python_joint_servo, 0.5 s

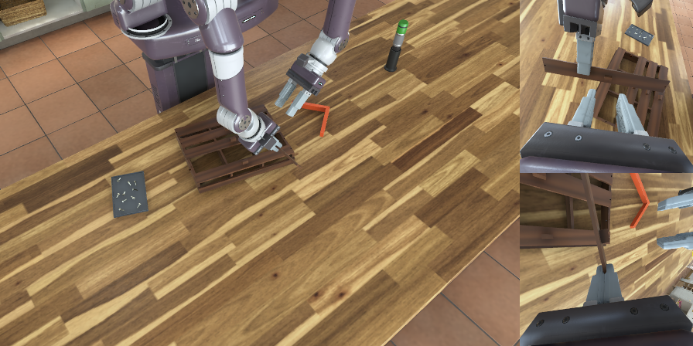R joints -3 52 31 92 85 36 -80, 409 -38 152, 0 58 -81, 0 81 58, 4. L joints 2 45 29 110 92 44 -6, 351 46 202, 0 -70 -72, -100 0 0, 38. Torso joints 851. Base. Camera 1016 -581 1022, -49 40 -77, 62 79 1
right.servo_j([-0.060, 0.900, 0.537, 1.605, 1.490, 0.626, -1.398])
right.gripper.move(0.004)
left.servo_j([0.044, 0.794, 0.502, 1.921, 1.601, 0.775, -0.106])
left.gripper.move(0.038)
torso.move(0.851)
base.move(0.000, 0.000, 0.000)

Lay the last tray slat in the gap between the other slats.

right.servo_j([-0.054, 0.944, 0.557, 1.551, 1.531, 0.788, -1.445])
right.gripper.move(0.000)
left.servo_j([0.043, 0.794, 0.501, 1.921, 1.600, 0.774, -0.103])
